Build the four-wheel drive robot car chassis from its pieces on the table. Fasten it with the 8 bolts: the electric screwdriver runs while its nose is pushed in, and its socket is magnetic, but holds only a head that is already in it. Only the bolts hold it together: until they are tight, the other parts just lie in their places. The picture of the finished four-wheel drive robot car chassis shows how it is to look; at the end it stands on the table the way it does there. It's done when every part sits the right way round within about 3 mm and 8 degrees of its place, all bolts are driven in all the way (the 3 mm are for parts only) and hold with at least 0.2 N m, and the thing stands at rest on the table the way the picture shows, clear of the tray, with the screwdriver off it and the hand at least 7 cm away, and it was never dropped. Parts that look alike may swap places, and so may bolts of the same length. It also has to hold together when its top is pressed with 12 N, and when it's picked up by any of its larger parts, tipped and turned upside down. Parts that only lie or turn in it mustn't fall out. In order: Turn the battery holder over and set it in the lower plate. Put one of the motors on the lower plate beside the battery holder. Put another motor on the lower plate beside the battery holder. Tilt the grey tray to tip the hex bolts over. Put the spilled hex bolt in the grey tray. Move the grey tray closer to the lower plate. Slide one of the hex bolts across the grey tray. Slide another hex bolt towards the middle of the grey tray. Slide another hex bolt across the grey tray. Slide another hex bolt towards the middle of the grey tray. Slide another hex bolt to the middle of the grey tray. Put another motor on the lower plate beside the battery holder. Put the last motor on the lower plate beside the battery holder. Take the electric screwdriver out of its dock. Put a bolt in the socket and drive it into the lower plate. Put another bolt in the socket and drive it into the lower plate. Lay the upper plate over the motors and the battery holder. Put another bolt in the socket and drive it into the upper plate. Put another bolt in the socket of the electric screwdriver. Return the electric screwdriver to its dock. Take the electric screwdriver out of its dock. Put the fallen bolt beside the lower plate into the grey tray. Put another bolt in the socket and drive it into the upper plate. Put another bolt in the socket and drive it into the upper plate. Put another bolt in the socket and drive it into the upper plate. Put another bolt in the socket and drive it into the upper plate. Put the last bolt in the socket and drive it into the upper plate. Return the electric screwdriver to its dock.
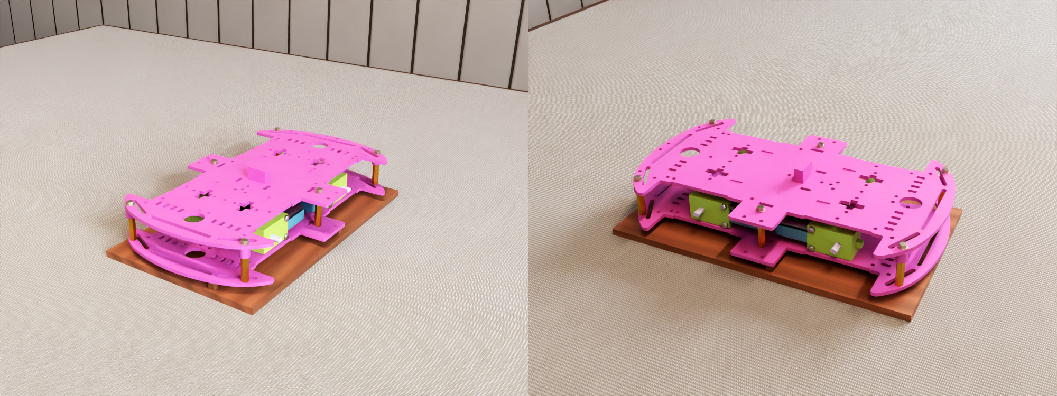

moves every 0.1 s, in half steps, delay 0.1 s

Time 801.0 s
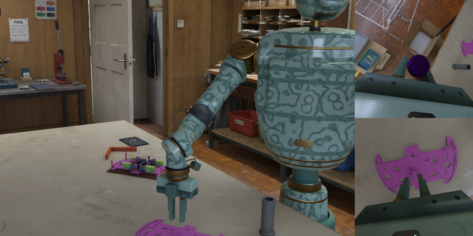C513 R501643539500600500590500456022e520583608 L646586491463583458426500567031e728551549

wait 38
R500512502
R498532502500502500500
R500542500
R502540498
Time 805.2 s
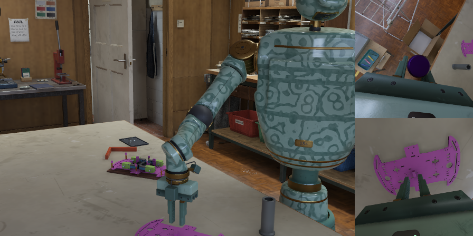C513 R501648539500600500589500455022e521584606 L646585491463583458426500567031e728551549

R500532500
R498522500498500502500
R500512500
hold
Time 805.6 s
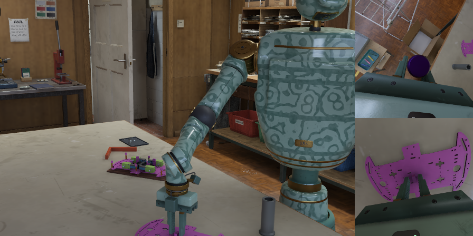C513 R501655539500600500589500455022e523584605 L646585491463583458426500567031e728551549

hold
R500498502500500500478
hold
hold
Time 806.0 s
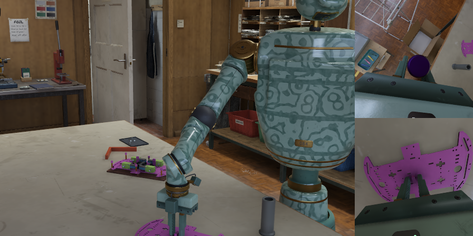C513 R501654539500600500589500455007e523584605 L646585491463583458426500567031e728551549

hold
hold
R500490500
R500478502
R502466502
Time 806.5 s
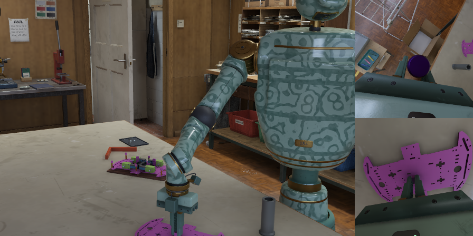C513 R501651539499600500589500455008e522584606 L646586491463583458426500567031e728551549

R502458502
R500450502
R498442502
R500446502
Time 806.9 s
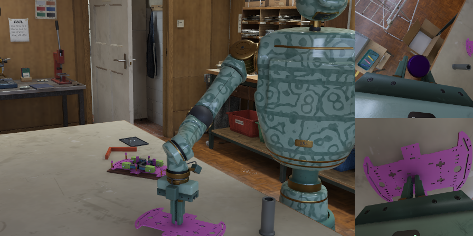C513 R502642539499600499589500455008e520584608 L646586491463583458426500567031e728551549

R500458502
R500476500
R500490500
hold
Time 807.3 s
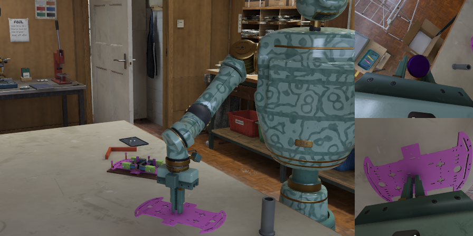C513 R501636539500600500589500455008e519583608 L646586491463583458426500567031e728551549

hold
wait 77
B500499499
B498496496
B496491491
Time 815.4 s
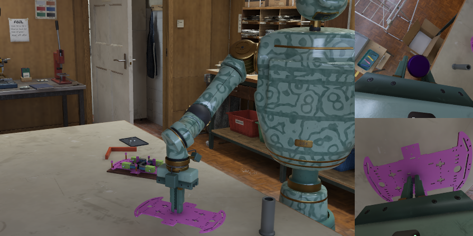C513 R501636540499600500589500454008e518583610 L645586491462583459426500567031e727551549

B495485485
B493479480
B490474475
B488469470
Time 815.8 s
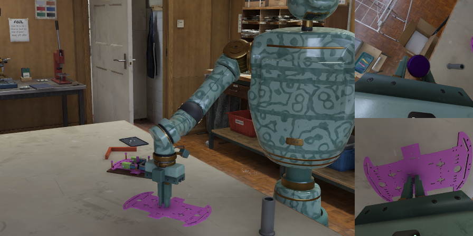C513 R488636554499600500586500449008e509583623 L629586497460583461430500572031e714551549

B486465466
B484462463
B483458459
B482455456
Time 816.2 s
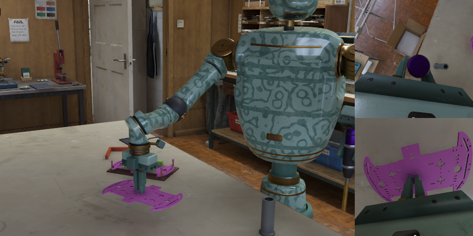C513 R466636584499600500580500440008e495583649 L600586511456583466439500579031e690551553

B481453454
B480450451
B479450451
B479450451
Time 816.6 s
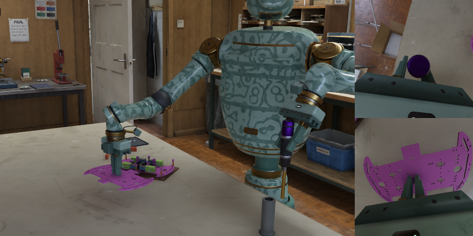C513 R443636625500600500570500428008e482583685 L564586533451583473451500587031e660551561

B479449450
B480450451
B481451452
B482454455
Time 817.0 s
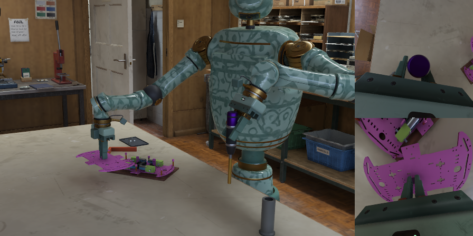C513 R426636670500600500558500419008e474583724 L532585561448583480465500594031e631551574

B482456457
B483460461
B485463464
B487467468
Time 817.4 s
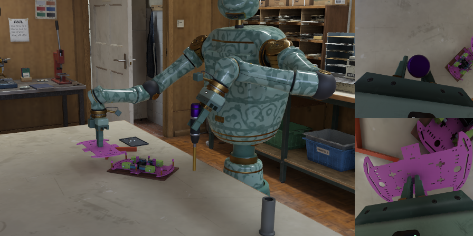C513 R418636709499600500548500412008e472583756 L510585587446583487477500597031e609551588

B489472473
B491476477
B494482482
B496488488
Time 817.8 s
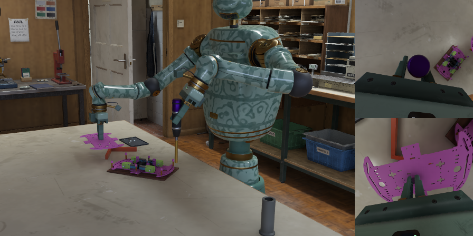C513 R415636732499600500541500409008e472583775 L498585604445583491484500599031e597551597

B497493494
hold
hold
hold
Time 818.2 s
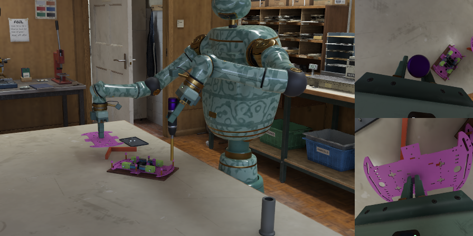C513 R415636735499600500540500408008e472583778 L496585606445583492485500599031e596551599

hold
hold
hold
hold
hold
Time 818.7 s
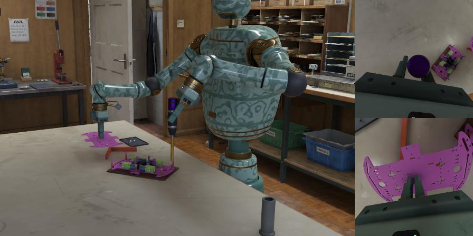C513 R415636735499600500540500408008e472583778 L496586606445583492485500599031e596551599

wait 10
R502498498
R516498483500494500500
R533500463500486500500
R548500444500478500500
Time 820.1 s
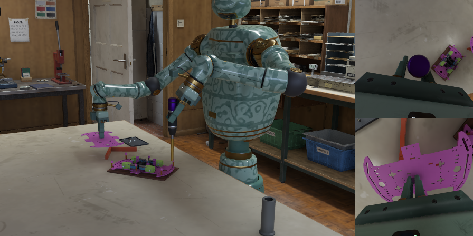C513 R417636732499600500543500410008e473585776 L496586606445583491485500599031e596551599

R558498432500474500500
R563500426500472500500
R563500424500470500500
R561498424498470500500
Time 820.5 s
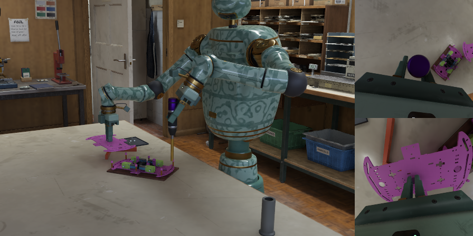C513 R431636715499600500563501422008e477588769 L496586606445583491485500599031e596551599

R562496428498472500500
R563496426500472498500
R565496423500472498500
R565498423500472500500
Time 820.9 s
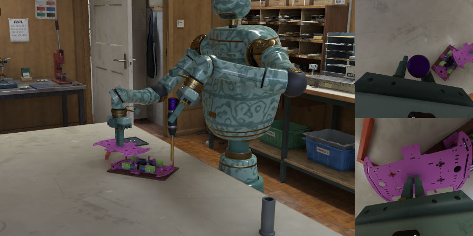C513 R445636698500600500578500438008e481589759 L496586606445583491485500599031e596551599

R565498423500470500500
R561498426498472500500
R556500433498474500500
R544500447498480500500
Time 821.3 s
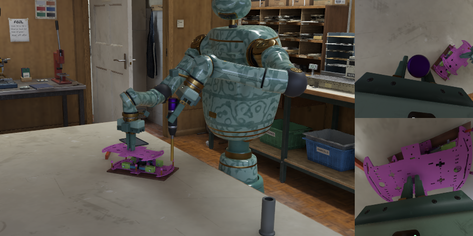C513 R457636683499600499589500454008e487587747 L496586606445583491485500599031e596551599

R531498463498486500500
R517498481
R505498495500498500500
R502498500
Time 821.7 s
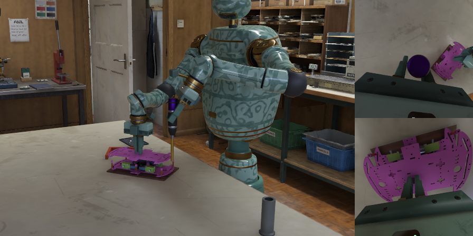C513 R463636676499600499593500463008e488586743 L496586606445583492485500599031e596551599

hold
hold
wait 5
Re512506496
Re524514488
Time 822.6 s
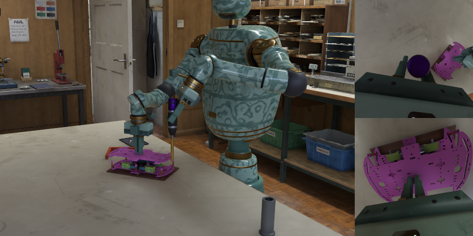C513 R463636676500600499593500463008e489586743 L496585606445583492485500599031e596551599

Re532516485
Re532512485
hold
hold
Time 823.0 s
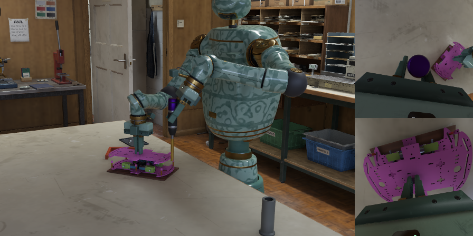C513 R463636676500600499593500463008e495589740 L496585606445583492485500599031e596551599

hold
hold
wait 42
R503500504
R507508517
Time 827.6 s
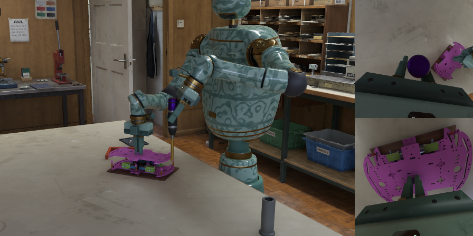C513 R463636676499600499593500463008e495589740 L496586606445583492485500599031e596551599

R510516527
R508518523
R506516515
R503516508
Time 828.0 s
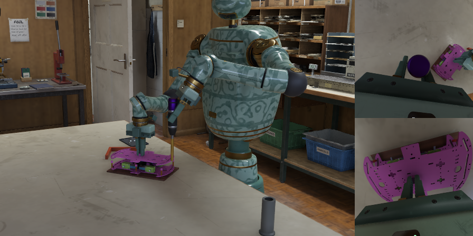C513 R465640681499600499593500463008e497593745 L496585606445583492485500599031e596551599

R500514502
R500508502
R500504502
hold
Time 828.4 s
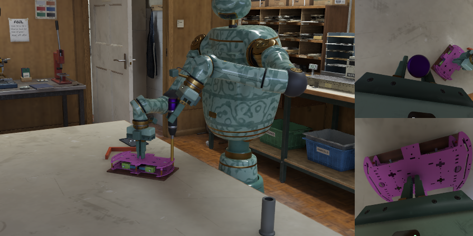C513 R465643681499600499593500463008e497593745 L496585606445583492485500599031e596551599

hold
hold
R500502500500500500500
hold
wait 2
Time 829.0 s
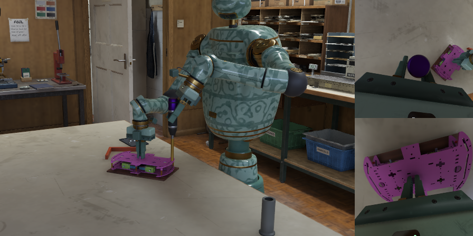C513 R465643681500600499593500463008e497593745 L496585606445583492485500599031e596551599

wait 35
R498500498502500498500
R497498496
hold
R502500502502500498500
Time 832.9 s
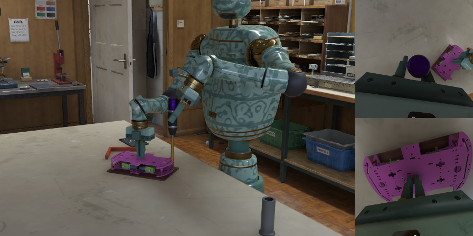C513 R464642680501600500593500463008e496592744 L496586606445583492485500599031e596551599

R505500503
R505502503
hold
R500500502
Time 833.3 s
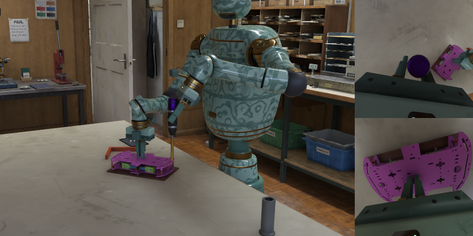C513 R464642680501600501593499463008e496592744 L496585606445583492485500599031e596551599

R500500500
R500500498
R500500498
hold
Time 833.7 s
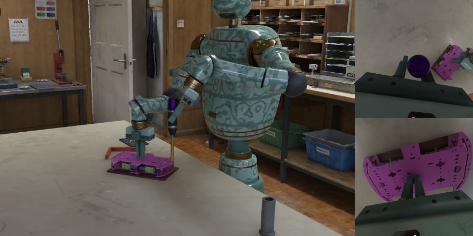C513 R464643680502600501593499463008e496592743 L496585606445583492485500599031e596551599

R500500502
R501500504
R501500506
hold
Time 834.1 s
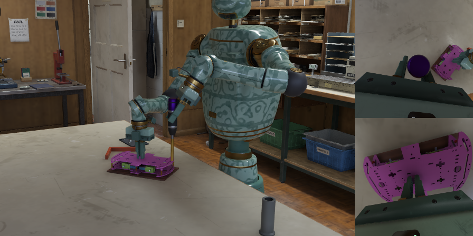C513 R464643680501600501593499463008e496592744 L496586606445583492485500599031e596551599

R498500502
R498500500
R498500498
R500502498
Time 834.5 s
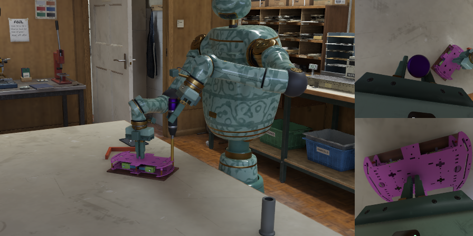C513 R464643680502600501593499463008e496592743 L496585606445583491485500599031e596551599

R500500500
R502500502
R503500504
R503500506
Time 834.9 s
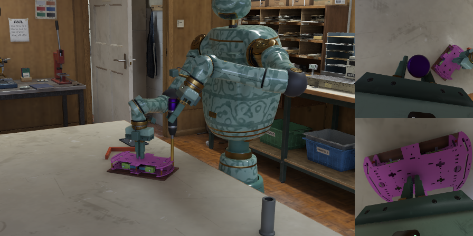C513 R464643680501600501593499463008e496592744 L496586606445583492485500599031e596551599

R503500504
R502500500500500500500
R501500496
R499500496
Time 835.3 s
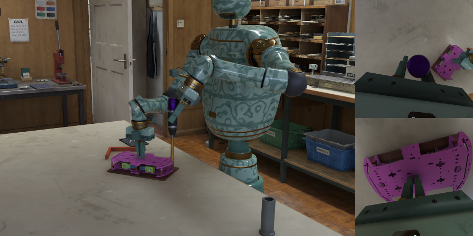C513 R464643680501600501593499463008e496592743 L496585606445583492485500599031e596551599

hold
R502500500
R503500504
R503500506
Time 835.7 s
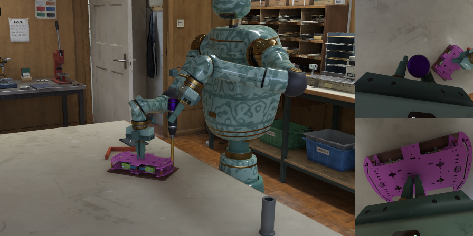C513 R464643680501600501593499463008e496592743 L496585606445583492485500599031e596551599

hold
R500500502
R500500500
R498500498500500502500
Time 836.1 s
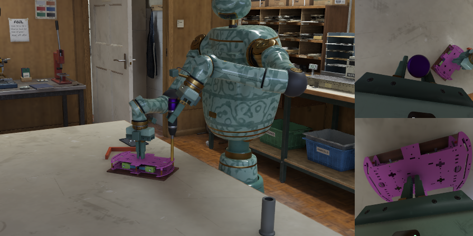C513 R464643681501600501593499463008e496592744 L496585606445583492485500599031e596551599

R498500498
R498500498498500500500
R498500502
R501500504
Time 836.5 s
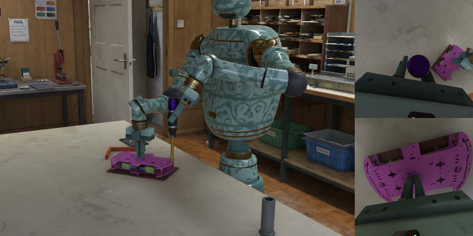C513 R464643680501600500593499463008e496592744 L496585606445583492485500599031e596551599

R501500506
hold
hold
R500502500
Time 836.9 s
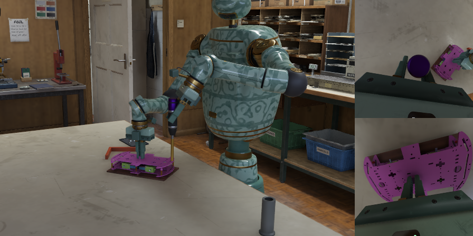C513 R464643681501600500593499463008e496593744 L496586606445583492485500599031e596551599

R500502498
R500500498
hold
R502502500500500502500
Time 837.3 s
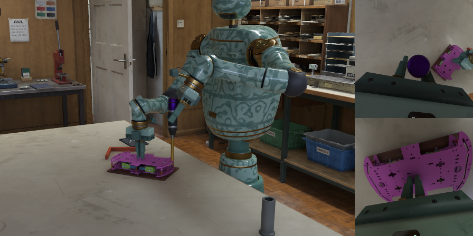C513 R464643680501600500593499463008e496592744 L496586606445583492485500599031e596551599

R502502502
hold
hold
R500500502
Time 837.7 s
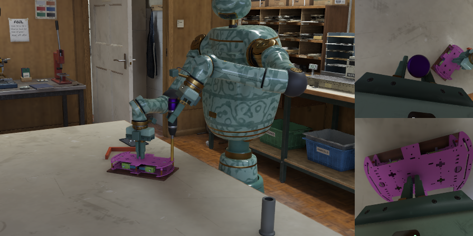C513 R464643680500600500593500463008e496592744 L496586606445583492485500599031e596551599

hold
hold
hold
hold
Re569514461
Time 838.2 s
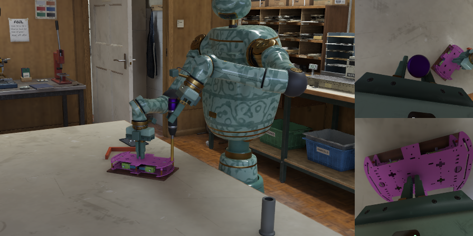C513 R464642680500600500593500463008e496593744 L496586606445583491485500599031e596551599

hold
hold
hold
R500500502498500500500
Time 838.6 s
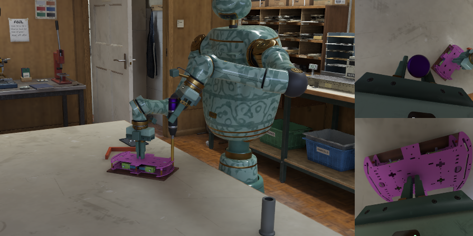C513 R464643680500600500593500463008e505594739 L496585606445583491485500599031e596551599

hold
hold
hold
hold
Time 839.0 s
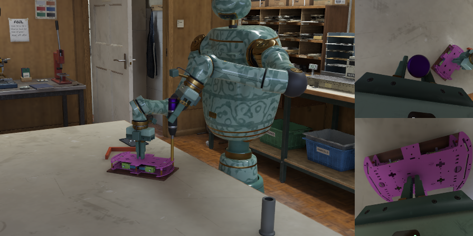C513 R464643681500600499593500463008e505595740 L496586606445583492485500599031e596551599

hold
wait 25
R502500500
R502500498502500500500
R499500496502500498500
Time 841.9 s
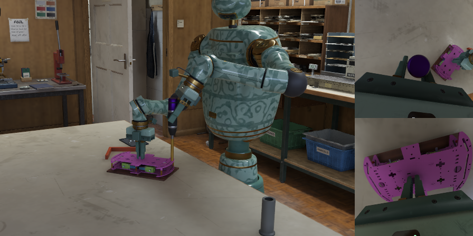C513 R464643680500600500593500463008e505594739 L496585606445583491485500599031e596551599

R500500500502500498500
hold
R503502506
R501500506
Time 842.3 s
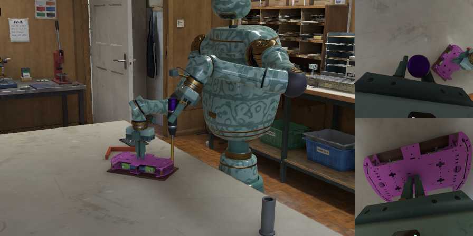C513 R464643680501600500593499463008e505594739 L496586606445583492485500599031e596551599

hold
hold
R498500498
hold
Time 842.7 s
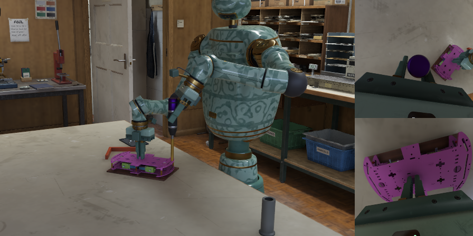C513 R464643680501600500593499463008e504594739 L496585606445583492485500599031e596551599

R500500498
R500500500
R502500502
R503500504
